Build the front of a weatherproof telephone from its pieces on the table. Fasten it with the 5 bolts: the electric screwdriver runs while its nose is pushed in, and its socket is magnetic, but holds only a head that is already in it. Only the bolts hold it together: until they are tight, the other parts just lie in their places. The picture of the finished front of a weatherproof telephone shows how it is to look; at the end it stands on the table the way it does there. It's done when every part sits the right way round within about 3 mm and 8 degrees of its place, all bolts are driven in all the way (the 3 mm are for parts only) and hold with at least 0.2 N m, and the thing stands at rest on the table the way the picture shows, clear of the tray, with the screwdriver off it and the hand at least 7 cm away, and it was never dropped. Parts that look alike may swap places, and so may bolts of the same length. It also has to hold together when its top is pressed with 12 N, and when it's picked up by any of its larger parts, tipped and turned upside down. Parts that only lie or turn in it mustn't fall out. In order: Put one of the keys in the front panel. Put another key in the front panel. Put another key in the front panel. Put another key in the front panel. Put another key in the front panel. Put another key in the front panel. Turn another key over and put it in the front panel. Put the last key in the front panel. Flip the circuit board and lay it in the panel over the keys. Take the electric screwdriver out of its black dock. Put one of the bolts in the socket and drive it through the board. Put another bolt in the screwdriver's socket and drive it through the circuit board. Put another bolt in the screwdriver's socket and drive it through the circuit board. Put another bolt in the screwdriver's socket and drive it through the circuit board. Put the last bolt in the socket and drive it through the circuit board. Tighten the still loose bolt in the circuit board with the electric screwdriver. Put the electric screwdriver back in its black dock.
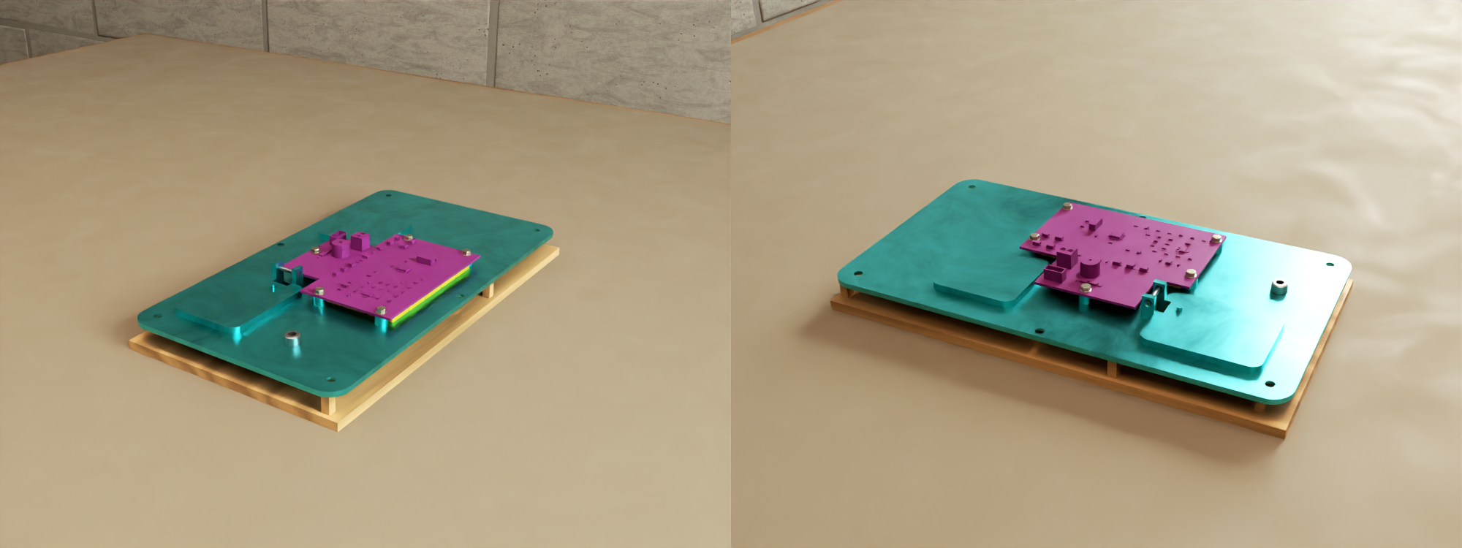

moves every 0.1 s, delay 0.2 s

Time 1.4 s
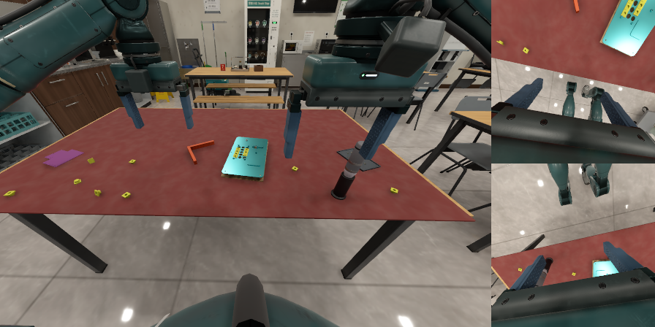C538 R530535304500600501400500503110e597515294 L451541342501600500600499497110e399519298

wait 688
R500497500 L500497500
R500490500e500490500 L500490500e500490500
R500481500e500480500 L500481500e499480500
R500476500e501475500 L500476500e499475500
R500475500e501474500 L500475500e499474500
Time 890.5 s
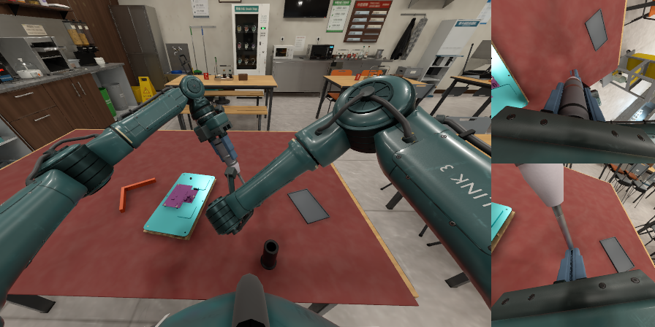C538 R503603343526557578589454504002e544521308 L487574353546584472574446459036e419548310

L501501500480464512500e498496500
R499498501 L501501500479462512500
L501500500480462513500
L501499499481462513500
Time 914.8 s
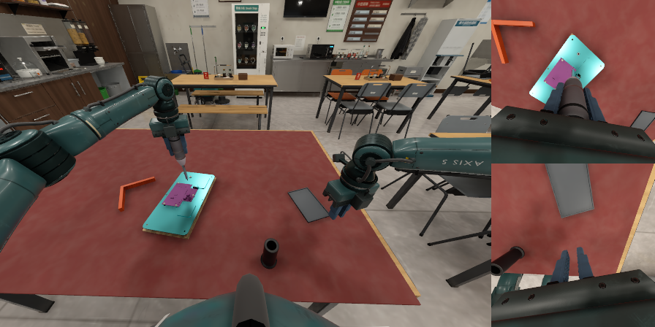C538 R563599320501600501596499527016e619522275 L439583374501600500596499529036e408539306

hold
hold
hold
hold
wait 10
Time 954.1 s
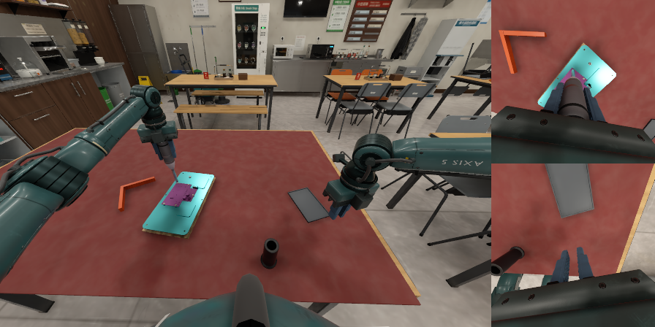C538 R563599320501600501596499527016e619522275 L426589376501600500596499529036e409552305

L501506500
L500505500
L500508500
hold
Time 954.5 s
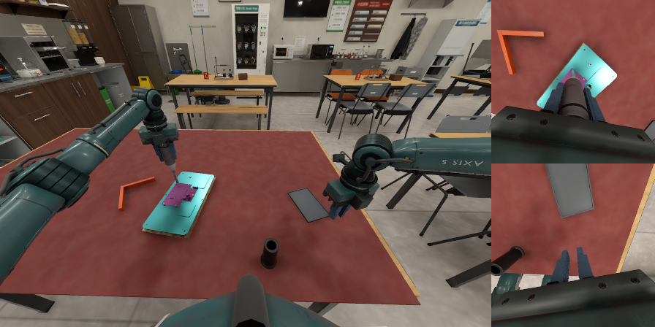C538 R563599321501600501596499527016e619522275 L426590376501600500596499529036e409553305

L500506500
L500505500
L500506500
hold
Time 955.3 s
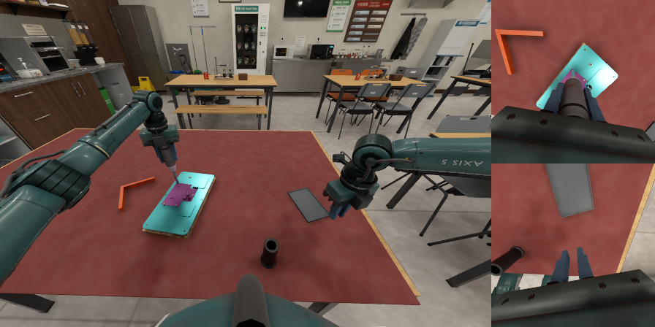C538 R563599321501600501596499527016e619522275 L426592376501600500596499529036e409554305

L499507500
hold
hold
L500507500
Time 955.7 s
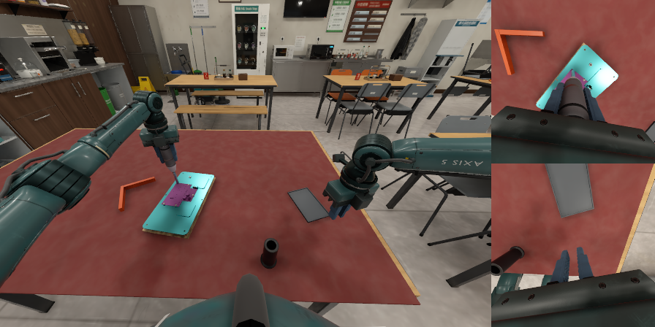C538 R563599321501600501596499527016e619522275 L426592376501600500596499529036e408554305

L500508500
hold
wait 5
Le513524500
hold
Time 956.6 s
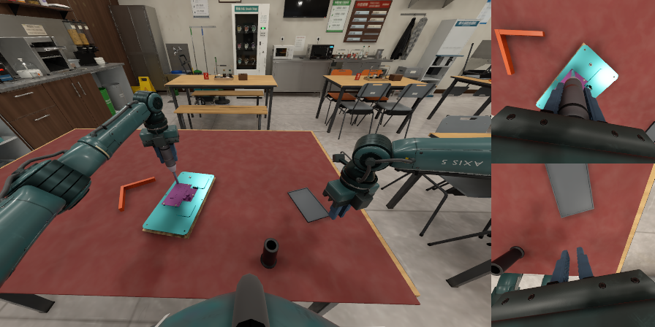C538 R563599321501600501596499527016e619522275 L426592376501600500596499529036e408554305

hold
L499507500
hold
L499508500
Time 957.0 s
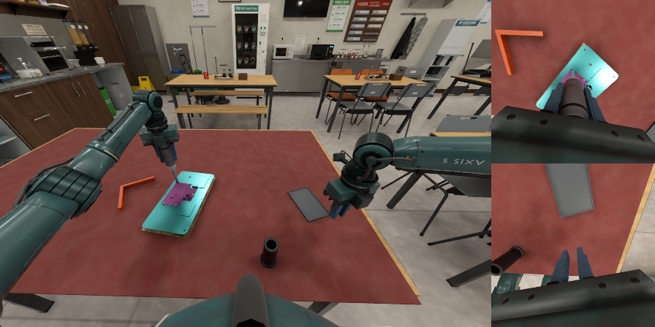C538 R563599321501600501596499527016e619522275 L426591376501600500596499528036e412558306

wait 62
L500507500
L500505500
L500502500
L500499500
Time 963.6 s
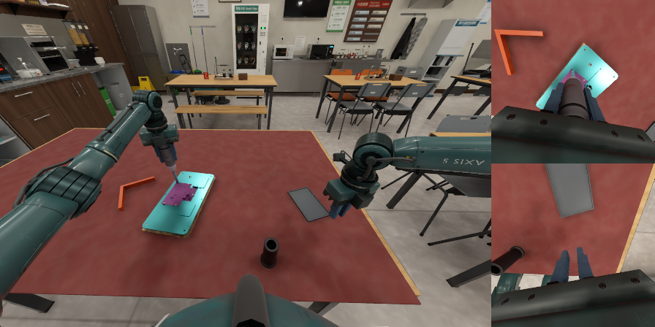C538 R563599321501600501596499527016e619522275 L426591376501600500596499529036e412558306

L501495500500501500500
L504491499501502500500
L510485498502505499500
L516480497503508498500
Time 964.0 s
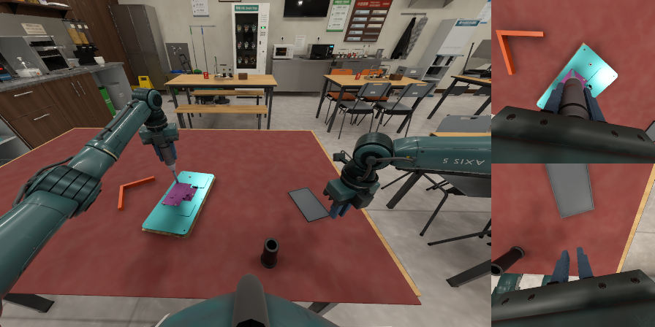C538 R563599320501600501596499527016e619521275 L427590375500600500596500528036e412558305

L524480494504512497500e495494499
L531483492505516498500e490492497
L536483490506519498500e489490497
L540482487507522497500e490487498
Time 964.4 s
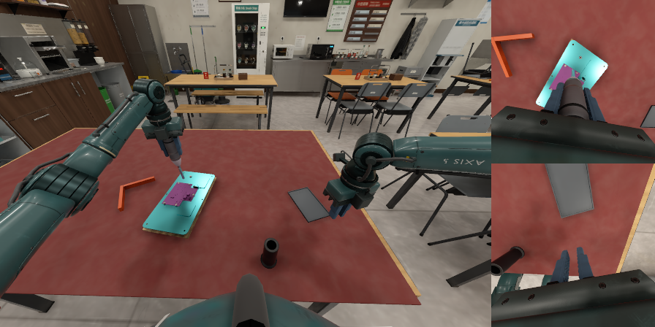C538 R563599320501600501596499527016e619522275 L435583374504600505599496513036e411557305

L541482485507523497500e491483498
L540484484506523498500e496486500
L540486482505523499500
L540487479505523499500
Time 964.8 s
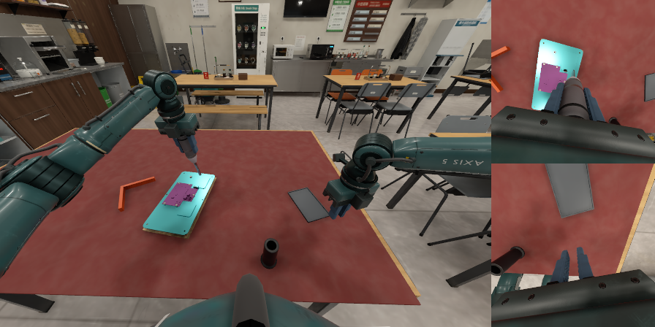C538 R563599320501600501596499527016e619522275 L453576368510599514597493479036e407552305

L540486476505523499500e504492503
L538487475504522500500e504487504
L537488473504522501500
L537489471503523501500e512492506
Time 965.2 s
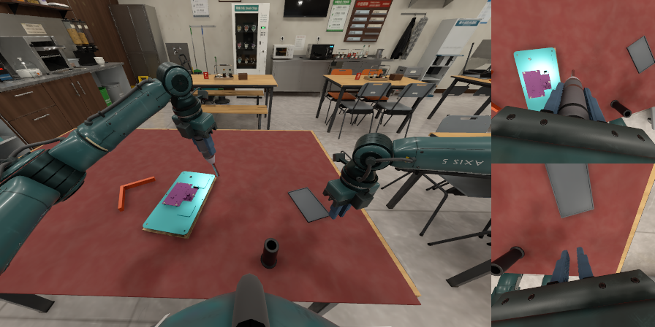C538 R563598320501600501596499527016e619521275 L473569357517597517582496442036e409546306

L536490469502523502500e511485505
L536494468502523503500
L534496468502523503500
L531497466501523504500e516487506
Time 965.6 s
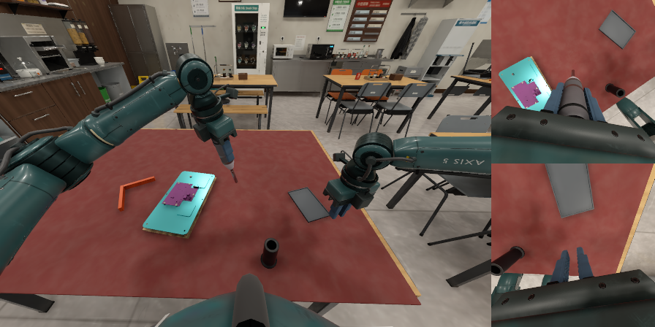C538 R563599320501600501596499527016e619522275 L487566345519597515560500420036e413544308

L529497464500523505500e517481505
Re501503499 L528497463500523505500
L527500462499522506500e524484505
L525502460498522507500e525479503
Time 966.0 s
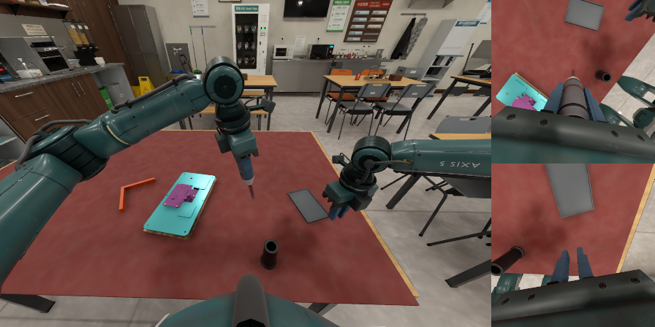C538 R563601321501600501596499527016e619522275 L501567329517598509528504404036e421540311

L521501462498521507500e525478502
L517505465498519508500e525482501
L513505471498516507500
L510506477498512505500
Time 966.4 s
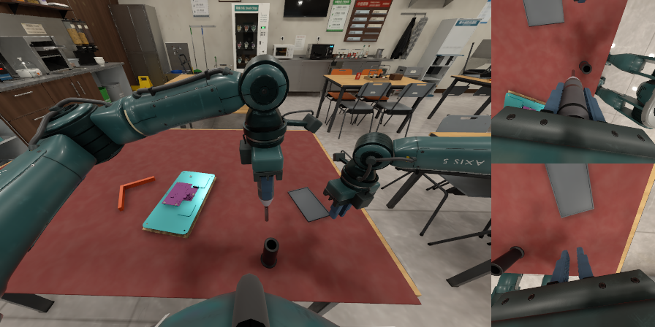C538 R563599320501600501596499527016e619522275 L512567311506600502491503400036e436529313

L507503486498508503500
L504502492499504502500
L502501496
hold
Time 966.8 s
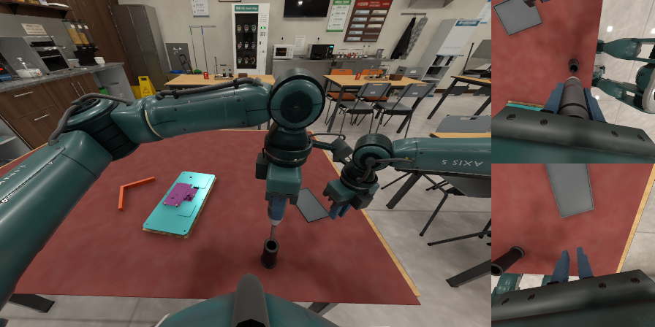C538 R563599320501600501596499527016e619522275 L515569303501600499477499403036e442529313

L500499500500500500500
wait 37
L500501500
L500504501
L500510501
L501516500
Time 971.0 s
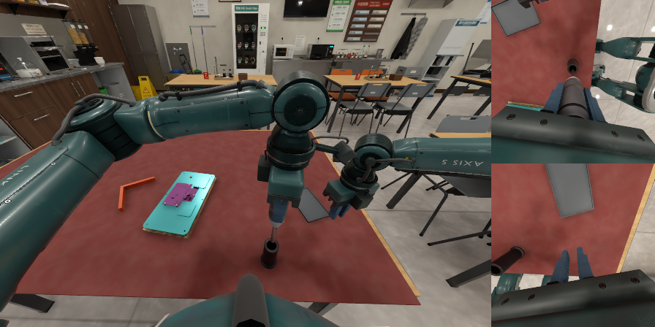C538 R563599320501600501596499527016e619522275 L515570303500600499477499403036e442530313

L501520500
L500523500
L499525500
L500526500e498511500
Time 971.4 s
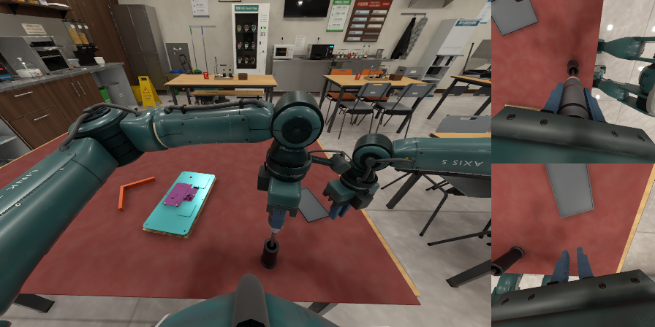C538 R563599320501600501596499527016e619522275 L516577303500600499477499403036e442533313

Re500500500 L500525500
L500521501
L500516500
L499514500
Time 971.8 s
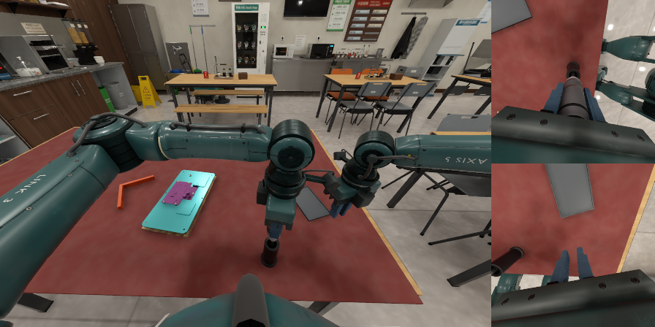C538 R563599320501600501596499527016e619522275 L515589303500600499477499403036e441538314

L500508500
L500506500
L500504499
L500502500
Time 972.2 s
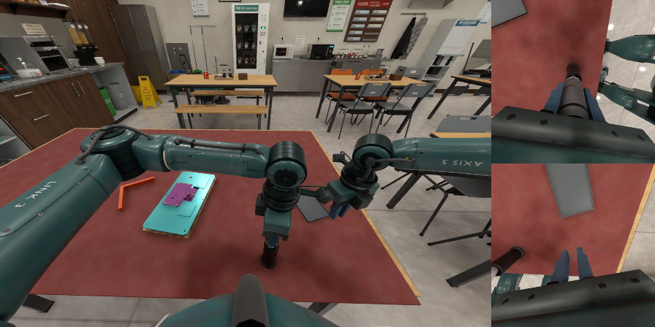C538 R563599320501600501596499527016e619522275 L515595304500600499477499403036e441541314

hold
hold
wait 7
L500501500500500501522
hold
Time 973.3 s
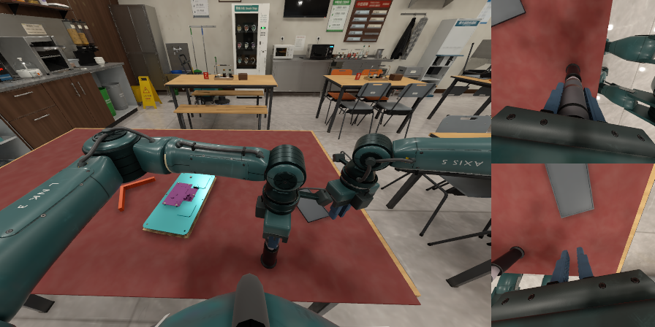C538 R563599320501600501596499527016e619522275 L516596303501600499477499403036e441542314

hold
hold
hold
hold
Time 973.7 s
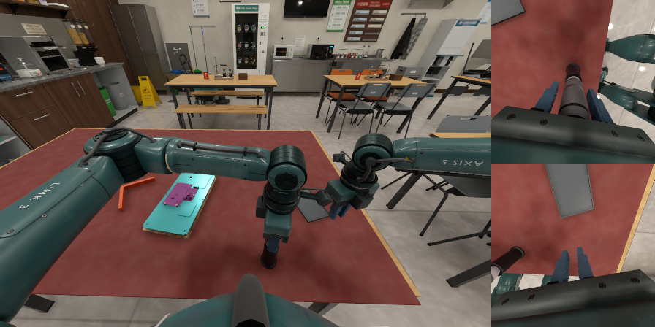C538 R563599320501600501596499527016e619522275 L516597303500600499477499403058e441542314

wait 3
L500498501
L500495501
L500487500
L500479500
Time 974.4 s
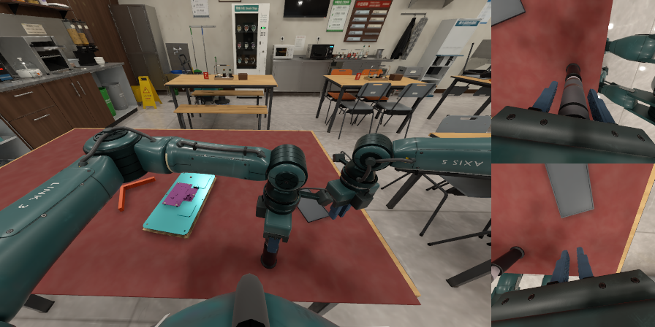C538 R563599320501600501596499527016e619522275 L516596304500600499477499403058e441542314

L500470500
L500465500
L500465499
L500468500
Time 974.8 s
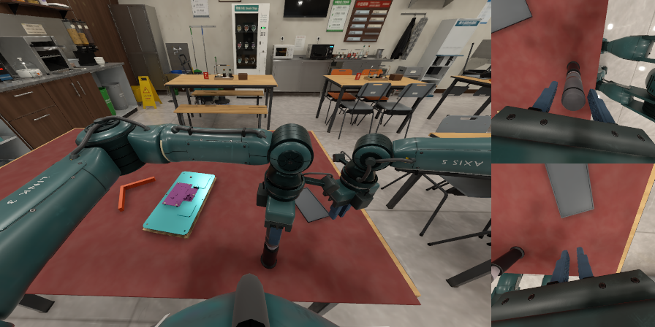C538 R563599320501600501596499527016e619522275 L516585304500600499477499403058e441537314

L500476501500500500500
L500485501
L500493500
hold
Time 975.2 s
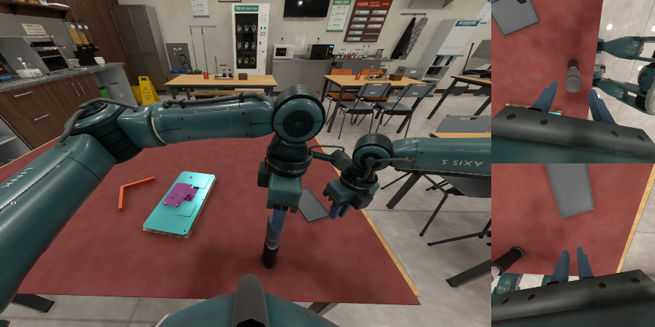C538 R563599320501600501596499527016e619522275 L515573304500600499477499403058e442531313

L500500500
hold
hold
hold
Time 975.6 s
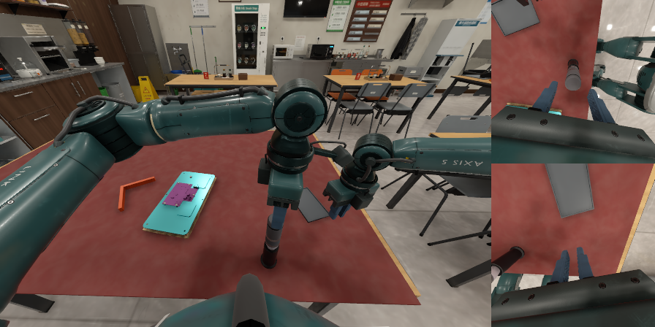C538 R563599320501600501596499527016e619522275 L515572304500600499477499403058e442530313

hold
hold
hold
hold
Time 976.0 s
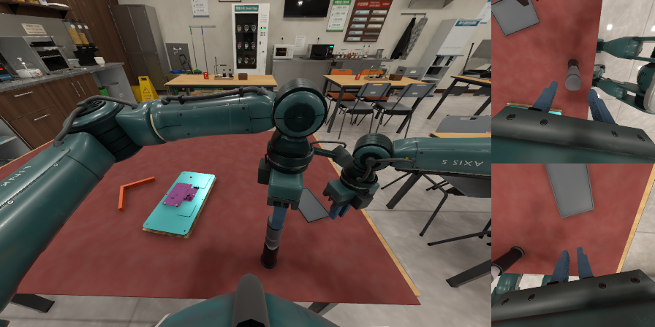C538 R563599320501600501596499527016e619522275 L515572304500600499477499403058e442530313

done
